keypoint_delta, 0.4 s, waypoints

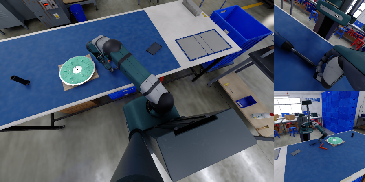R -223 712 485, 22 97 12, 47 0 -88, 0, tips 18 41 106, 19 53 108, 6 45 62. Base. Camera 715, 0 93 36, 100 0 0

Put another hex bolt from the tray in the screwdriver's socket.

R495503511517499479518495479t502508495i501495498m500499500 B500500500
